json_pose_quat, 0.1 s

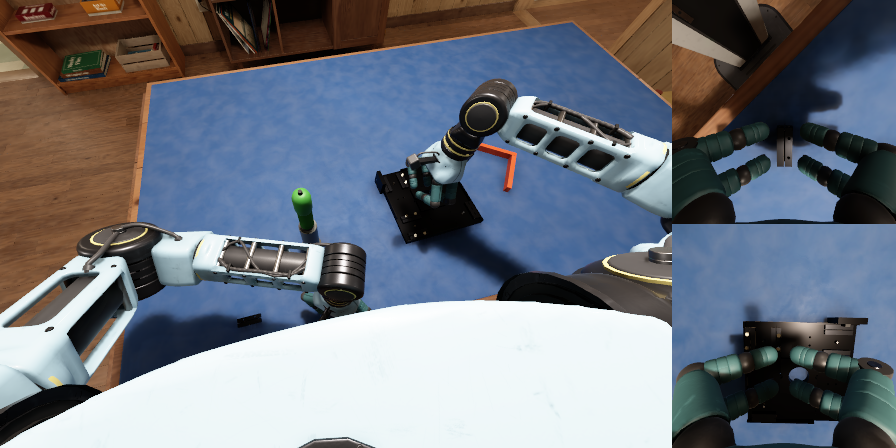R 384 -272 865, -2 21 -98, 100 9 0, 10, tips 19 -13 109, 19 13 109, -19 13 109, -19 -13 109. L 193 -29 775, -8 8 -99, 68 73 0, 25, tips 19 21 109, 19 -20 109, -19 -21 109, -19 21 109. Base. Camera 113 -16 1360, 43 -10 -90, -22 -97 0
{"right": {"position": [0.384, -0.272, 0.865], "rotation": [0.079, -0.670, -0.735, -0.070], "gripper": 0.010, "thumb": [0.019, -0.013, 0.109], "index": [0.019, 0.013, 0.109], "middle": [-0.019, 0.013, 0.109], "ring": [-0.019, -0.013, 0.109]}, "left": {"position": [0.193, -0.029, 0.775], "rotation": [0.055, -0.367, -0.928, -0.023], "gripper": 0.025, "thumb": [0.019, 0.021, 0.109], "index": [0.019, -0.020, 0.109], "middle": [-0.019, -0.021, 0.109], "ring": [-0.019, 0.021, 0.109]}, "base": [0.000, 0.000, 0.000]}

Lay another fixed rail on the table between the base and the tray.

{"right": {"ring": [-0.019, -0.014, 0.109]}, "left": {"position": [0.191, -0.027, 0.761], "rotation": [0.056, -0.367, -0.928, -0.023], "index": [0.019, -0.021, 0.109]}}
